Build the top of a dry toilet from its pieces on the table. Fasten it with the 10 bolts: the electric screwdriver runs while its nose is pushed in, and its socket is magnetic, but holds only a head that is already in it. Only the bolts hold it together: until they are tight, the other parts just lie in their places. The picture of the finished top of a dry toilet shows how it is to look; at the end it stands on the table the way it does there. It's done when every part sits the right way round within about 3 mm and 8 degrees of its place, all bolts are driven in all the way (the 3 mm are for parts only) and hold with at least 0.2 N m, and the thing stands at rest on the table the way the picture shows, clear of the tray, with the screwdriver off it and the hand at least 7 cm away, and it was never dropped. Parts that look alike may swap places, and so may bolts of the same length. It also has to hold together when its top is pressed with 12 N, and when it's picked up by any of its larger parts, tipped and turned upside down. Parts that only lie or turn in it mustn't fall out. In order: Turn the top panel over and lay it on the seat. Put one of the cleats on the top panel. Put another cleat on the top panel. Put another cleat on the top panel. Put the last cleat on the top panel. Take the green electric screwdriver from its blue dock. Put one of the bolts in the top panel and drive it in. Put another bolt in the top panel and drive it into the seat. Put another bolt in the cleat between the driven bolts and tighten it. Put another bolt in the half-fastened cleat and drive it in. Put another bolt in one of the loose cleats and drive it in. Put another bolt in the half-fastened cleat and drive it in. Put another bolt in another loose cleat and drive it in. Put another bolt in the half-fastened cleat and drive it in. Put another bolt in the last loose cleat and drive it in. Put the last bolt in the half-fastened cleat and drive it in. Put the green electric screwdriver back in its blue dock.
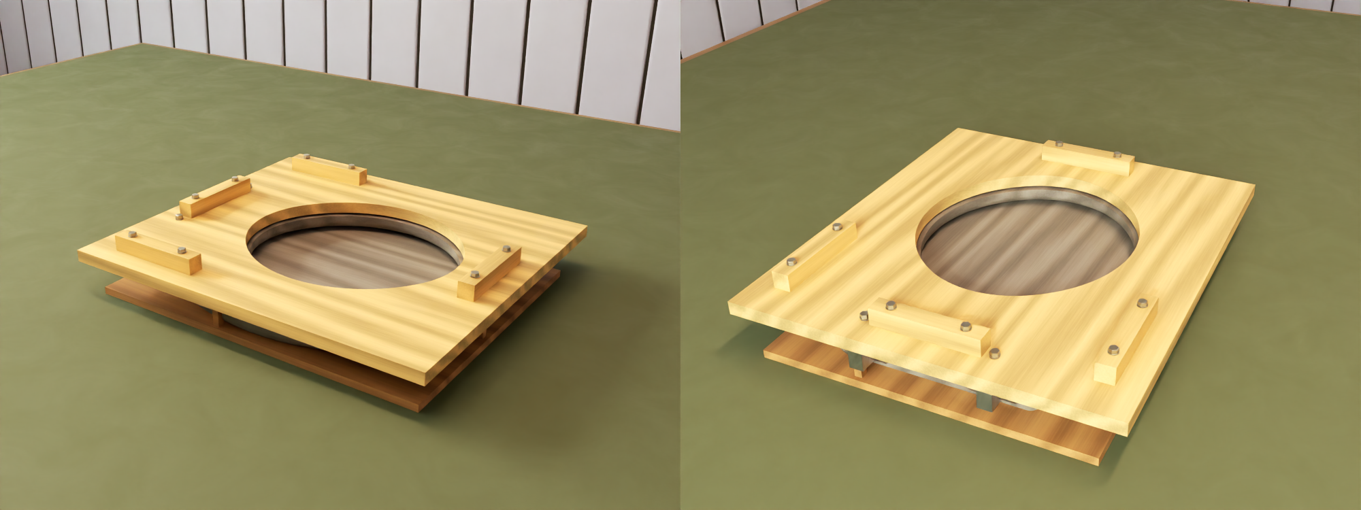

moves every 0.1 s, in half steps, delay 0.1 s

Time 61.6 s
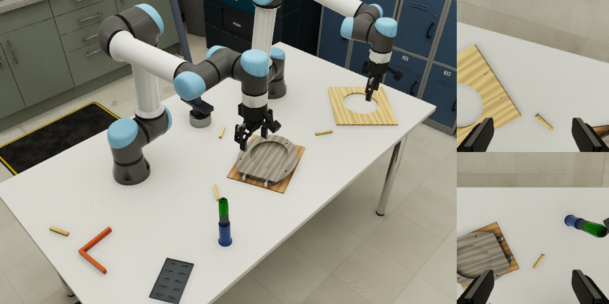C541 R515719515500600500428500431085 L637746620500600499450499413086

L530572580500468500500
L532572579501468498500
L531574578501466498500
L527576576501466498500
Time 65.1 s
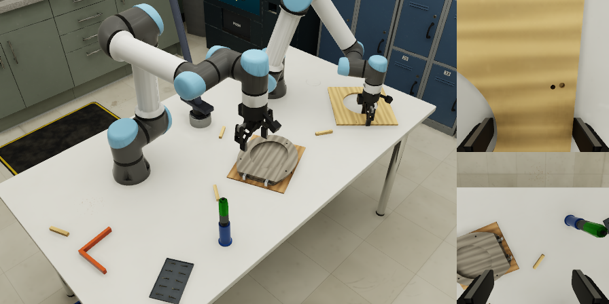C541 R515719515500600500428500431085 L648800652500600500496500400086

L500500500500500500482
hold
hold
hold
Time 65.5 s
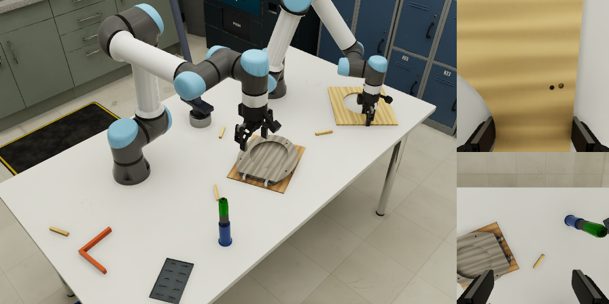C541 R515719515500600500428500431085 L648800651500600499496499400079

hold
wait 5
R499500502500500500491 L500500500
R501498510501500494500 L499490502497500501500
R505498521503500486500 L500474504491500500500
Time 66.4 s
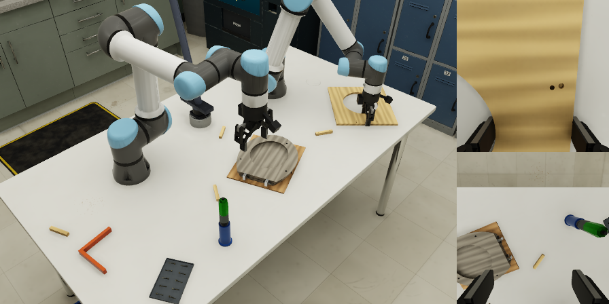C541 R515719516501600500428501431085 L648800652499600498496498400079

R509498539503502477500 L501446507479500500500
R510498553505502469500 L503420511471500503500
R512494561507502463500 L505408516467500503500
R514494562508502464500 L504408522465500502500
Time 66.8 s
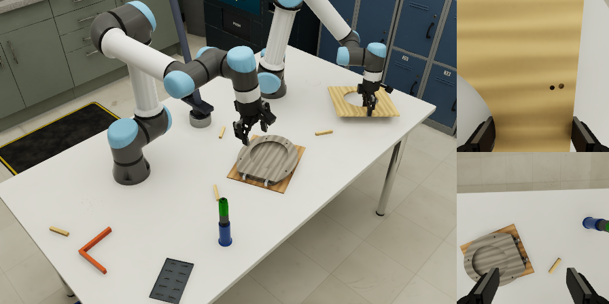C541 R517719525519598503428516432076 L648788653499598481495481402079

R512492561508502464500 L502408526465498502500
R511490563507502461500 L502404530465498502500
R511490563507502463500 L503406536467500503500
R511490563508502464500 L505406541464502503500
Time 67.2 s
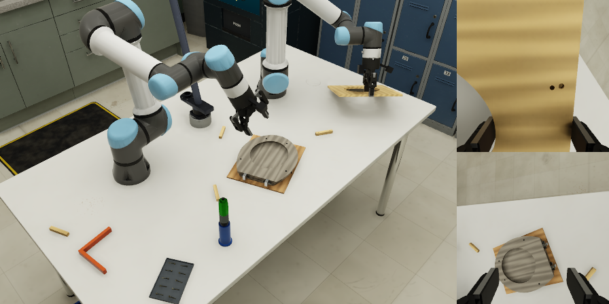C541 R519717538544590508434538435076 L648769659498589454496454411079

R513490564509502462500 L501410539466502504500
R514488562507502461500 L495416531469502506500
R512490561507502463500 L481428510479504509500
R511492560508502464500 L466444484488508514500
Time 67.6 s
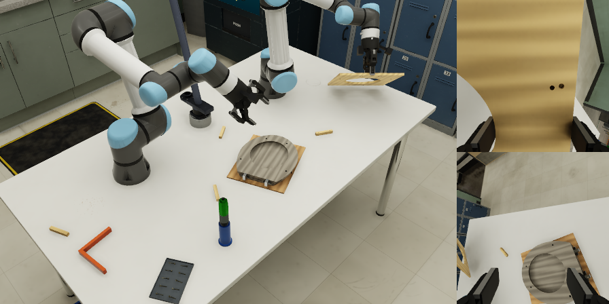C541 R522714553569572511448559439076 L646749666494574433497432426079

R513492564508502464500 L450456453499514520500
R514492567508502464500 L440462429503518524500
R515490565509502462500 L437468418506518523500
R513490564507500461500 L435474417506518523500
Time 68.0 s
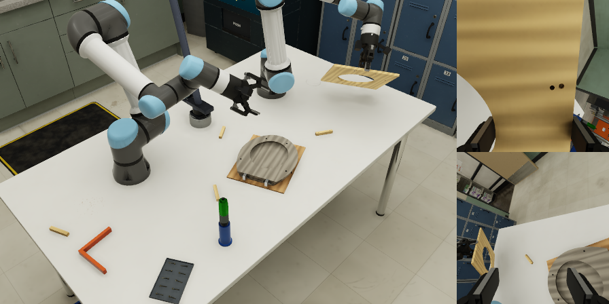C541 R525712567585551513464575444076 L635741653476571434500432426079

R510490562507500463500 L438474421506518523500
R510490562508500464500 L441472420507516524500
R511490563509500462500 L440470422507516524500
R511490563507500461500 L435470422505518525500
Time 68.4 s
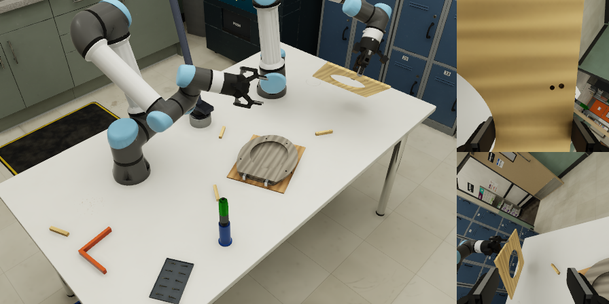C541 R527710581596526514485584448076 L622735636456568442503436423079

R514490562507502461500 L433470423505518525500
R515492560508500464500 L433472423507518524500
R514494562508500464500 L433472418507518524500
R515492560507500463500 L431470413506518526500
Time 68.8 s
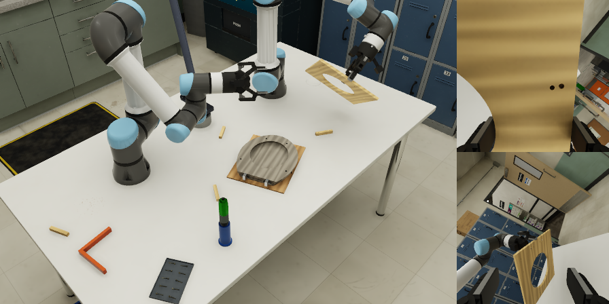C541 R529708592599503513504588452076 L609730621440562450504440420079

R522490553505500469500 L432472411506516526500
R531490539506500476500 L431474413505516525500
R545488526504500484500 L431470417505516525500
R555488516 L429466421506516526500
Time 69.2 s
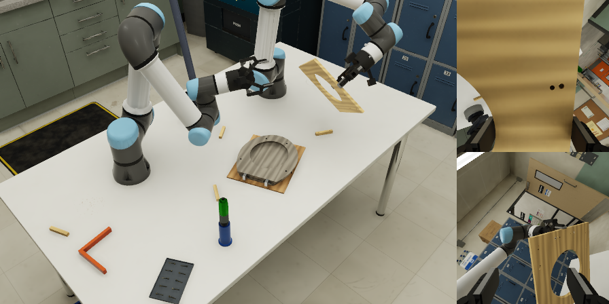C541 R534706603598483512520587456076 L594724602424552461505444418079

R547490510 L432468420506516526500
R536494506 L433470418506518526500
R520500504 L433470418506518526500
R508500502 L434470421506516526500
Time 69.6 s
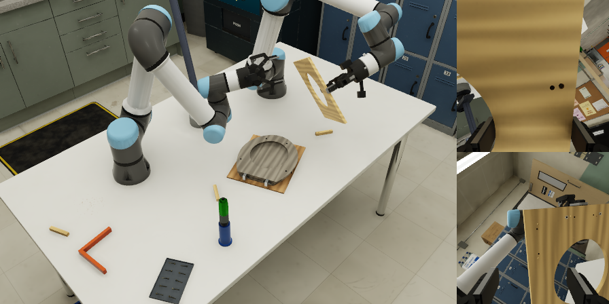C541 R543704605598481512522587456076 L580717585412538473504448415079

L436470425506516526500
L440472429507516524500
L456480447506512519500
L472488464504508514500
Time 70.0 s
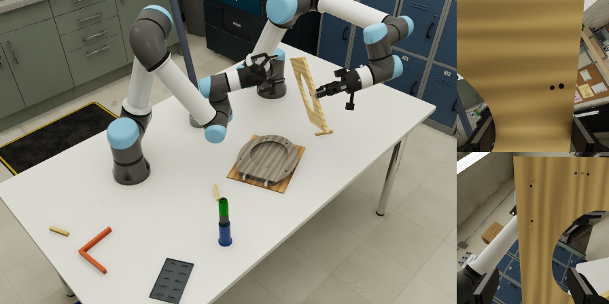C541 R544704605597481512522587456076 L566711569404523485502452412079

L487494482502504508500
hold
L498498499
L498498499504500502500
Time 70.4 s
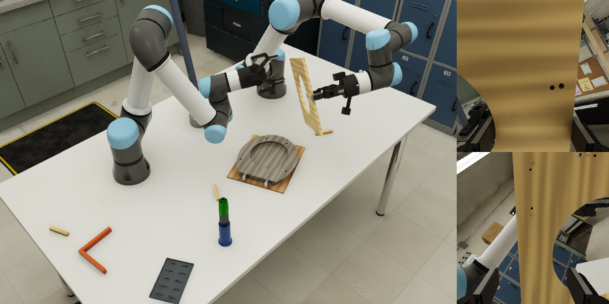C541 R544704605597481512522587456076 L565710566403520487502452412079

R500500500
hold
hold
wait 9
R500500500500500500490
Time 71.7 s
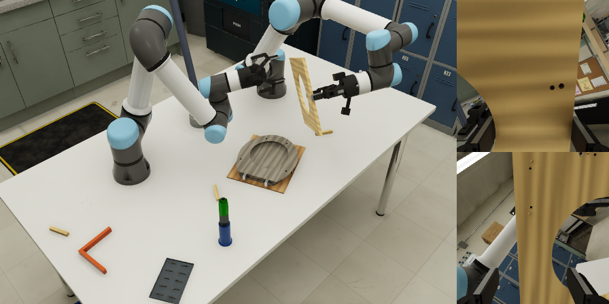C541 R544704605597481512522587456076 L565710566403519487502453412079

R504500500
R513498500
R526494503498500499500
R534494505
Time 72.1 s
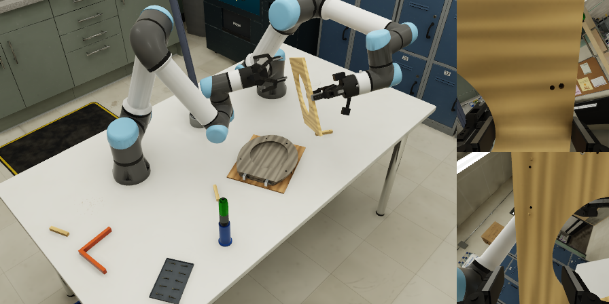C541 R547703605597481512523587455066 L564710566403519487502453412079

R540494506498500499500
R540496506499500497500
R534498505
R526498503
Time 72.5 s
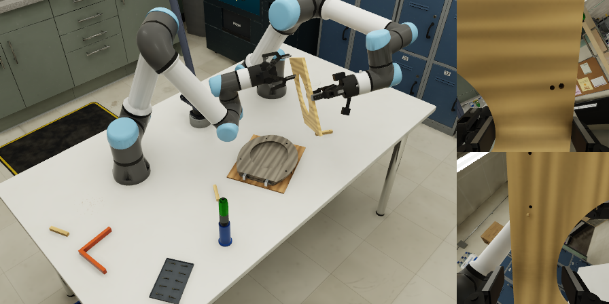C541 R554702606597480512523586455066 L564710566403519487502453412079

R515500501
hold
hold
R499498502500500500478
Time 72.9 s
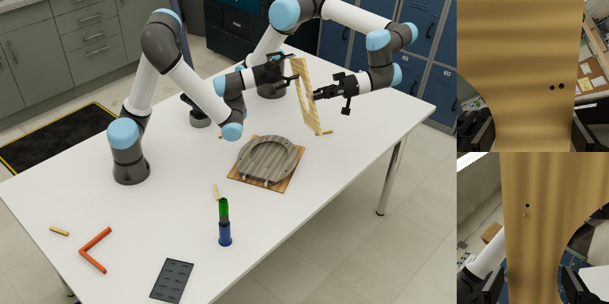C541 R557702606597480512524586455066 L565710566403519487502453412079

R500498500
R500500500
L500500500
hold
hold
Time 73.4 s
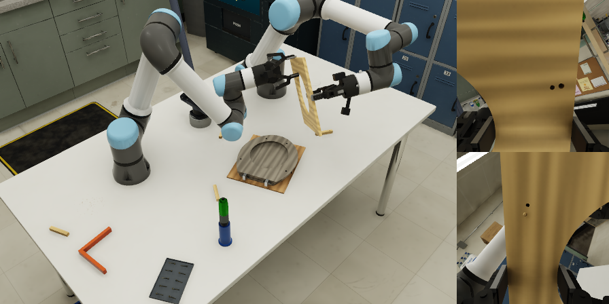C541 R557702606597480512523586455055 L564710566403519487502453412079

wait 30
L500500500500500500514
hold
hold
hold
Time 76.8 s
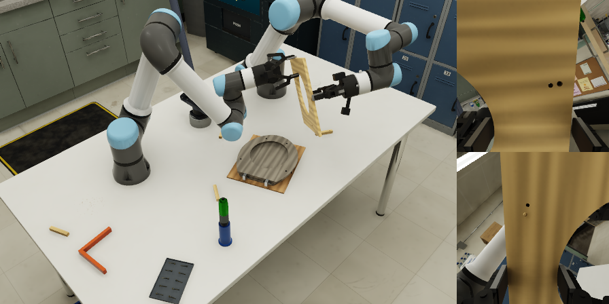C541 R557703606597480512523587455055 L564710566403519487502453412086

L504500502
L515496501
L532494504
L556490505
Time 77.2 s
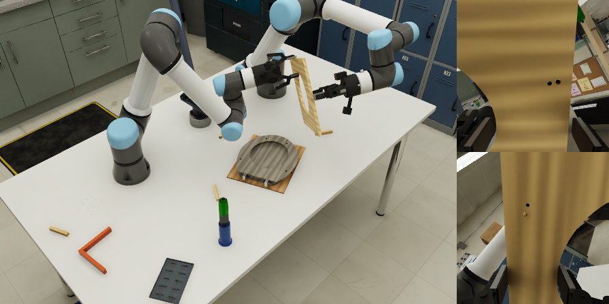C541 R557702606597480512523586455055 L567710566403520487502453412086

L575488509
L578488510501500498500
L577492514502498496500
L566502517505496491500
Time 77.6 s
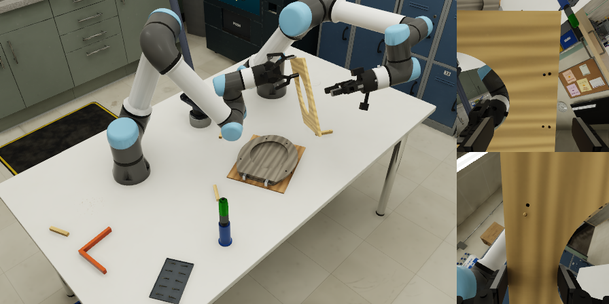C541 R557702606597480512523586455055 L582707569403521487502454411086

L552514526508496486460
L534526534509492480460
R498500499 L523536542511490472460
R495508493503506506500 L516542543513488468473
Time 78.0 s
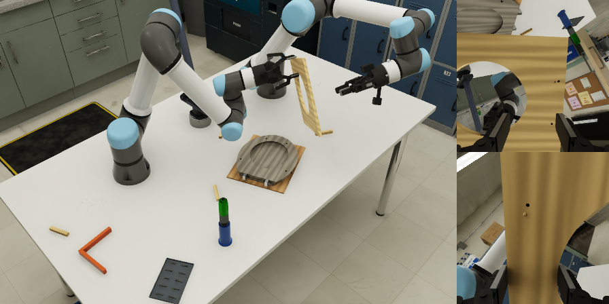C541 R557702606597480512523586455055 L592711575407533484501459409044

R491518486509510514500 L513546543515488465500
R489528483512514520500 L511550547515488463500
R487534482514518524500 L509552550515488463500
R486536479516520525500 L509552550514486462500
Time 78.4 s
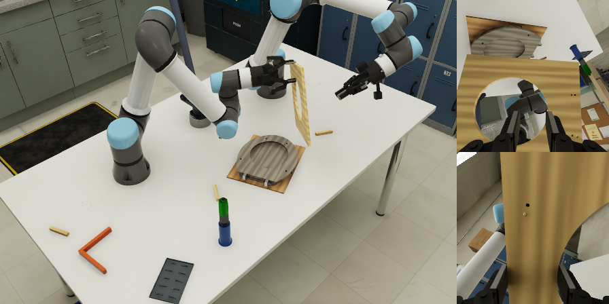C541 R555707603600491503509592462055 L596722585419555481501469405031

R487538477517520527500 L511550547514486462500
R485538478517518527500 L513548548515486463500
R484536480515518526500 L514548551515488463500
R486536479515520526500 L512546550514488462500
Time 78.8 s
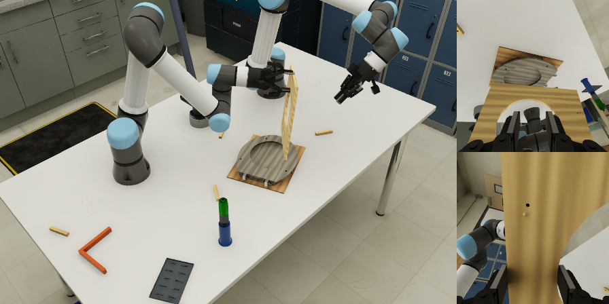C541 R552716598599511490486596476055 L598733595437575481504478402031

R486536479515520526500 L509546550515488463500
R484536480515518526500 L509546550515488463500
R482538479517518527500 L512546550515488465500
R482538479517518527500 L514546551515488465500
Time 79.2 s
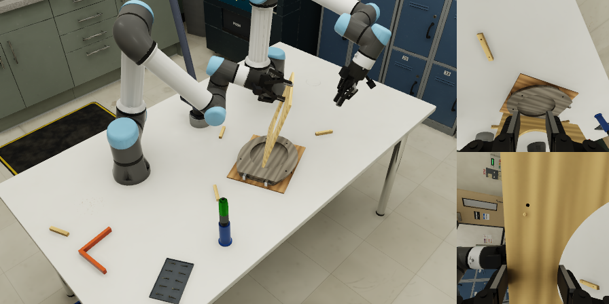C541 R548725593591534478463593494055 L601744607462591486509489401031

R483538477517518527500 L514548551515486463500
R482538479517518527500 L514548551515486463500
R482536479517518527500 L512548550515488465500
R484536480515518526500 L509546546514490466500
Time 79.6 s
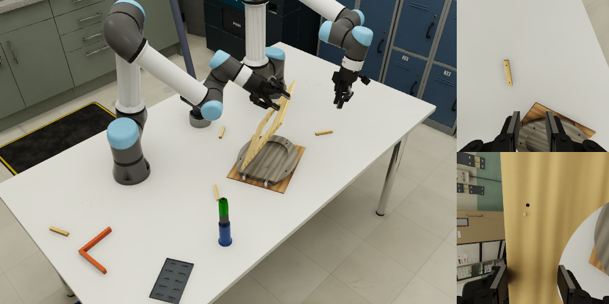C541 R545733589581552473448585511055 L604753617484598493516496401031

R488536480516518529500 L509538539512490470500
R497542480516514529500 L504522522
R508550481515510531500
R519560481514506533500
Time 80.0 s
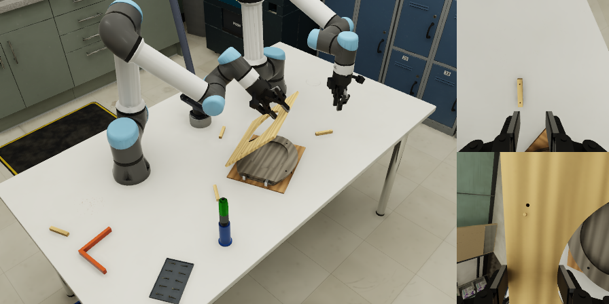C541 R544744584563573472433568529055 L606760623500600499521499402031

R531566480516502534500 L500500500501500498500
R535570481516500534500
R535570481516500534500
R531572485516498534500
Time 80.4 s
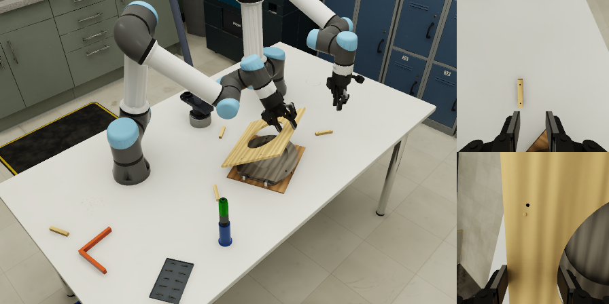C541 R552759580542589481419546537055 L606759623501600499521499402031

R525574486516498534500
R523574492514500533500
R521572495513500534500
R515570497514500533500
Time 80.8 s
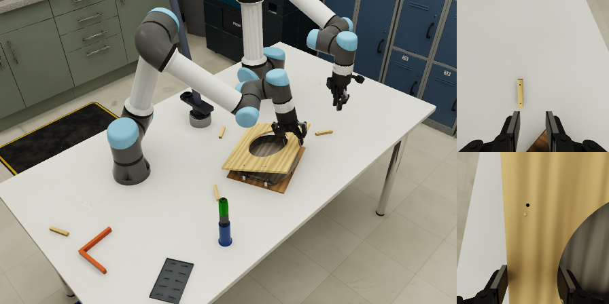C541 R557776578518598491411520540055 L606759623501600499521499402031

R513564498513500530500
R508550498512500525500
R505532498507500517500
R503514499
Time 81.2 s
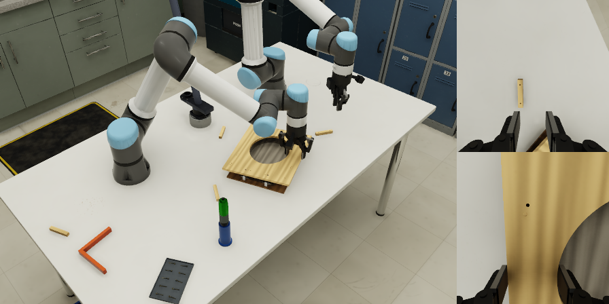C541 R559787577501600499409502541055 L606760623501600499521499402031

R500504500503500504500
hold
hold
hold
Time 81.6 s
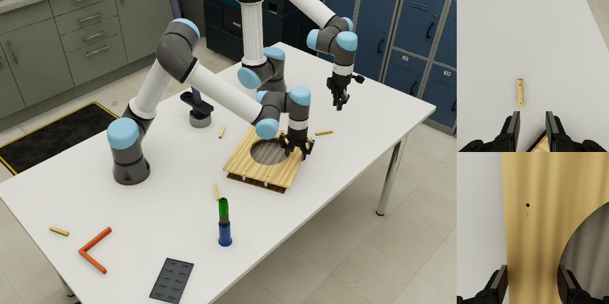C541 R559788577501600500409501541055 L606760623501600499521499402031

hold
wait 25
R498502499498500504500
R496508498
R496508500498500504500
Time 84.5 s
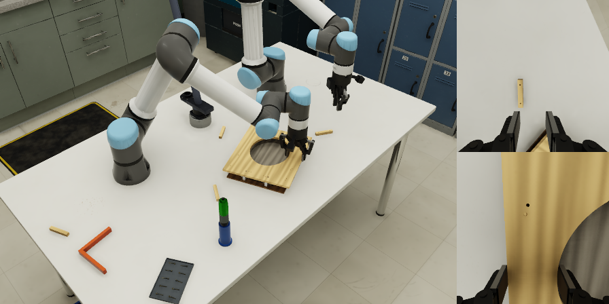C541 R559789577500600498409501541055 L606760623501600499521499402031

R497504501
R498502499
R498504499
hold
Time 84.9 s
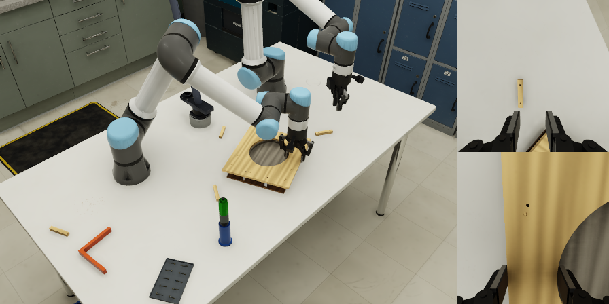C541 R558790577499600498409500541055 L606760623501600499521499402031

hold
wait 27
R500498500
R499494502
R498496504
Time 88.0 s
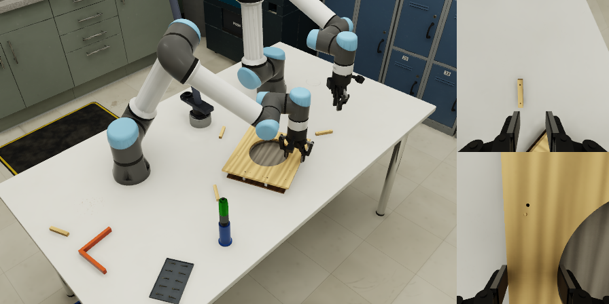C541 R558790577500600498409501540055 L606760623501600499521499402031

R498500504
R499504502
R500506500502502501500
hold
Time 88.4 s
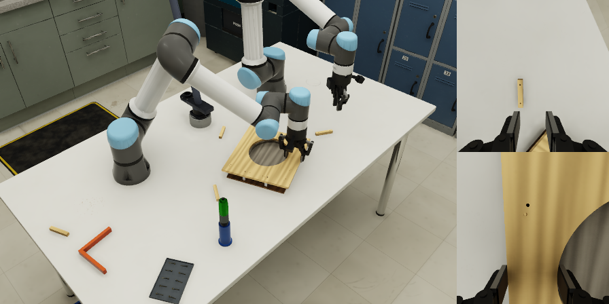C541 R558790578499600498408500540055 L606760623501600499521499402031

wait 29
R501502498
R502496496
hold
R501498498
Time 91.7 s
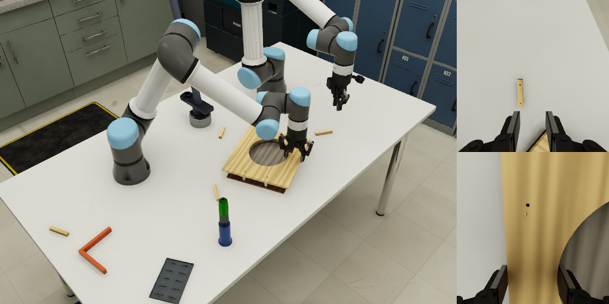C541 R558790577500600498409501541055 L606760623501600499521499402031

R501502498
R501504498
hold
hold
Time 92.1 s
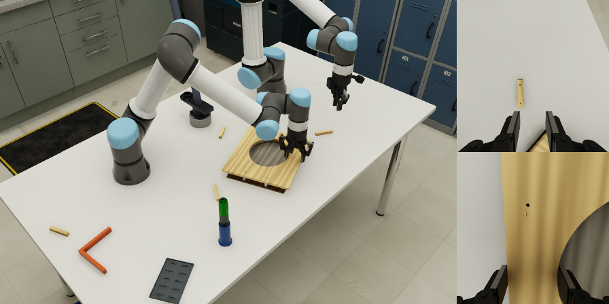C541 R558790577499600499409500541055 L606760623501600499521499402031

hold
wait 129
R500502500500500500516 L497506501
L494516506
R500496500 L487532511
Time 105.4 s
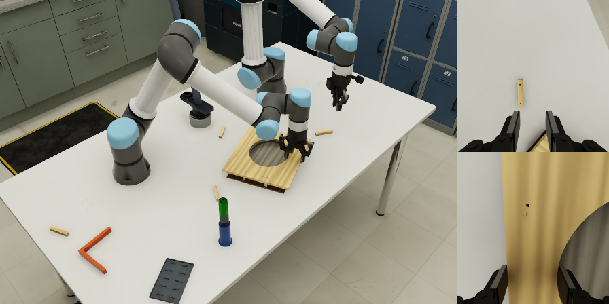C541 R558790577499600499409500541063 L605760623501600499521499402031

R500482500 L478552520
R499466497 L472566523
R499450493500502500500 L470570522
R497448476500506500514 L473566517
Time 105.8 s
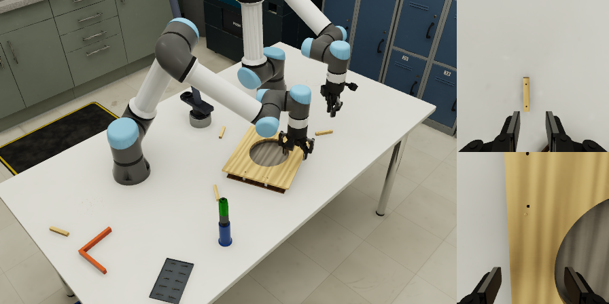C541 R558784576499600499409500541072 L600774628500600499521499402031

R492460448501514503500 L485560510
R484480421502522505500 L497550505
R480488403499526506500 L504536502
R478490397499526506500 L503522499
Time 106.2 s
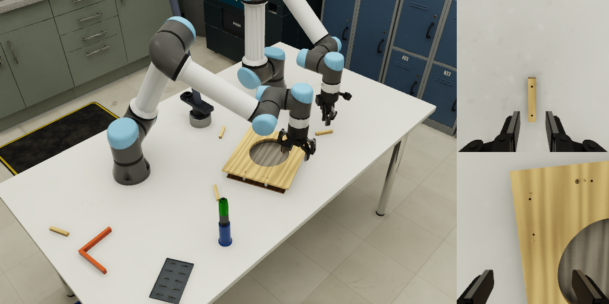C541 R556778563497600499414498552085 L598784629500600499521499402031

R479490400499526506500 L503510499
R478488402499526506500 L500502500
R475488398499526506500
R472488396499528506500
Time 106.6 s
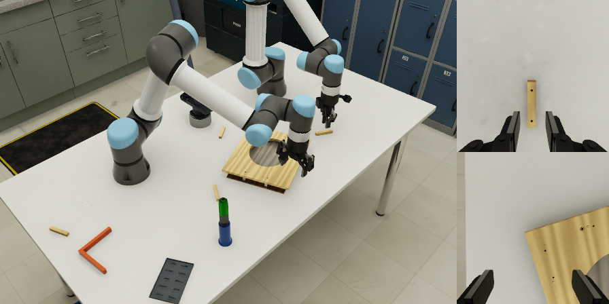C541 R550775538493600500428495570085 L598786629501600499521499402031

R469490402499528506500
R468488403499526506500
R464490406500526504500
R460490406500528504500
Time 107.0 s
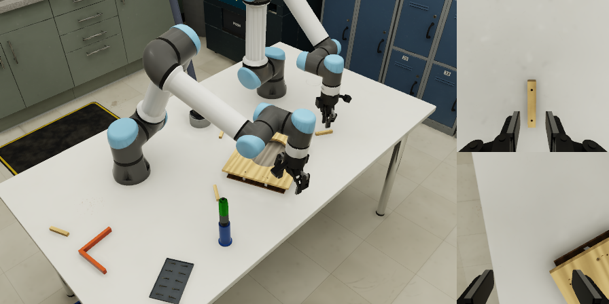C541 R544773517489599502444492583085 L598786629501600499521499402031

R455490407499528506500
R451494410499526506500
R443498412501526507500
R438498417501526507500
